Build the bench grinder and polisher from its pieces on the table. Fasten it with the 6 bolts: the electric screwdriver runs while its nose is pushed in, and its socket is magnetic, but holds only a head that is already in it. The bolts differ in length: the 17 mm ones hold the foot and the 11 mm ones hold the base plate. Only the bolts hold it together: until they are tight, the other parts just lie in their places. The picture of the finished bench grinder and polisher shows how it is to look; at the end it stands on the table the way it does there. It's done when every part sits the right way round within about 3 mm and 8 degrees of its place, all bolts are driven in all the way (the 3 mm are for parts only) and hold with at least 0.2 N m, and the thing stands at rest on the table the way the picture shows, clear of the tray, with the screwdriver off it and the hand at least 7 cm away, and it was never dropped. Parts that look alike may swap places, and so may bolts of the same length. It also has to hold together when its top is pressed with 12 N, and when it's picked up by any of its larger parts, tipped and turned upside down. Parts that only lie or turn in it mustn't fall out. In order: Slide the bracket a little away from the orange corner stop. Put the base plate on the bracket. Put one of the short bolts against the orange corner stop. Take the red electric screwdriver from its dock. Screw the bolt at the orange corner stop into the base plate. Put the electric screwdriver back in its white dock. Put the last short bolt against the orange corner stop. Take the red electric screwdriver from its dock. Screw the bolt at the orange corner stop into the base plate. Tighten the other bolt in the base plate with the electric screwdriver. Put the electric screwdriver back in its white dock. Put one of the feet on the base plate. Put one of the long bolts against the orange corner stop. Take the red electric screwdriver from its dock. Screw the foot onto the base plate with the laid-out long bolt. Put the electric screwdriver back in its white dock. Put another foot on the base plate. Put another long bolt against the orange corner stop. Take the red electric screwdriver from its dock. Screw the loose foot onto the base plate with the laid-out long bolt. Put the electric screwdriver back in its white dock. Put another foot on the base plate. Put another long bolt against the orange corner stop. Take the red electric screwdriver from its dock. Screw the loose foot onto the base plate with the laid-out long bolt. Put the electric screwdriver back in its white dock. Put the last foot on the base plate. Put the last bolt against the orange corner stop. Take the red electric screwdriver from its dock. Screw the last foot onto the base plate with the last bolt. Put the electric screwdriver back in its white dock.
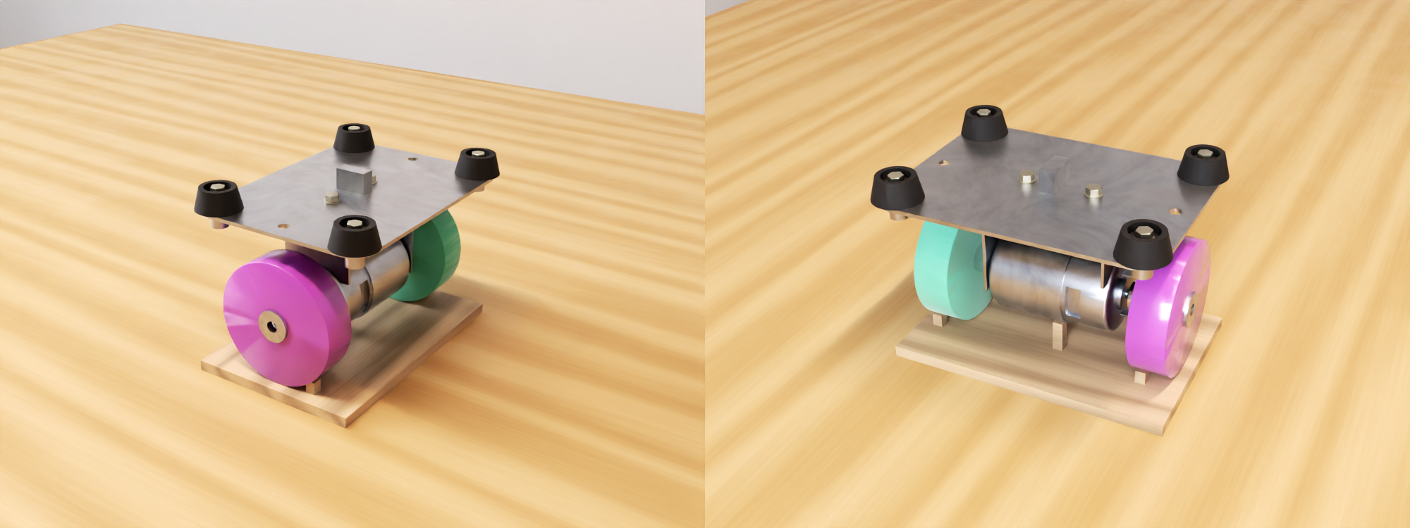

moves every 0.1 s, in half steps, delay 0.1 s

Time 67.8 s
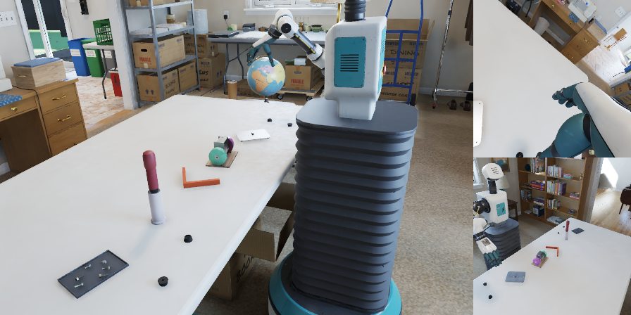C525 R522594699500600500408500539096t515488623i521606624m504606625r487607622l472604602e605598685

R498496498
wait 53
Ri501500500r500492501l500499501
Ri502500500m501500500r500462496l502480507
Rm502500500r502438470l505448498
Rr503449450l507439471
Ri501500500r503477453l505462452
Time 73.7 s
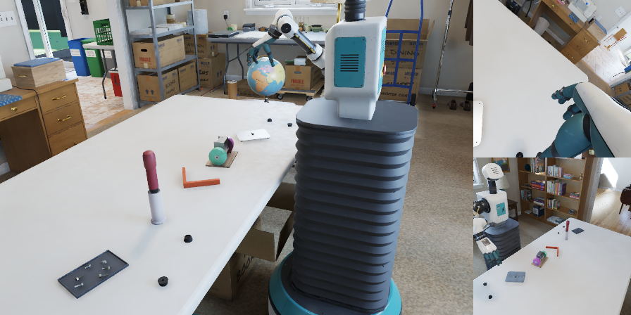C525 R522594699500600500408500539096t515488623i523605624m505606625r488551603l475563606e605598685

Rl502489465
Rr500500492l500501484
hold
Rr500500499
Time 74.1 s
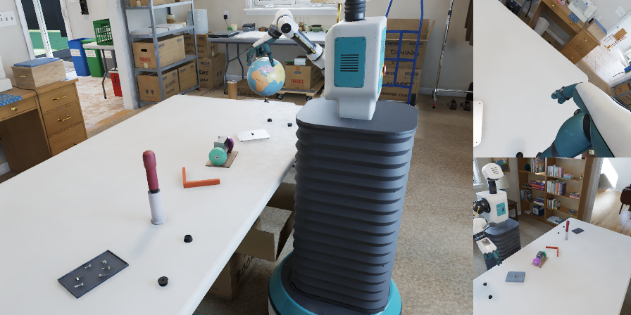C525 R522594699500600500408500539096t515488623i524605624m506606625r490540567l479539562e605598685

Rl500500499
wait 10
R501498496t500504501i500494501m500495500
R498504498500494498500t500511501i500492501m500489500
R496514499501488496500t500508501i500493501m500495500
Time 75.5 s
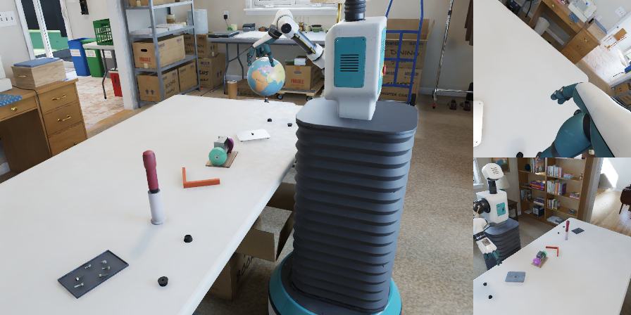C525 R522594699500600500407500538092t515493624i524599625m506600625r490540566l478539560e605598685

R494530501500478492500t500505500i500496500m500495500
R491548504498468489500t500506501i500497500m500497500r500500499l501500499
R489564506498458489500t500514502i500493501m500492500r500500497l501500497
R489576506498450491500t500499500i500500499m501499500r499500500l501500500
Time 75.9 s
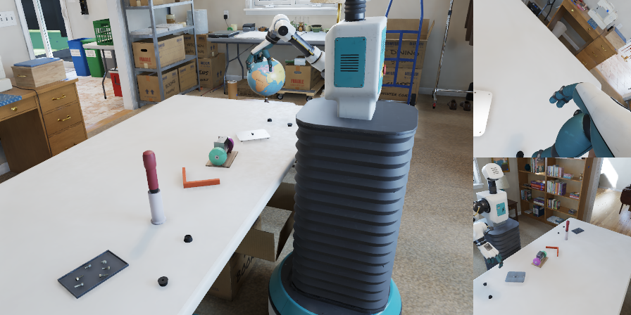C525 R521604701507600500402507516075t515503625i524593626m506594625r490540565l479539559e604601683

R489582502497446495500t500495499i500502500r500500501l500500501
R488584498496446499500m500503500
R489586494497446504500i500501500
R491584492496448507500
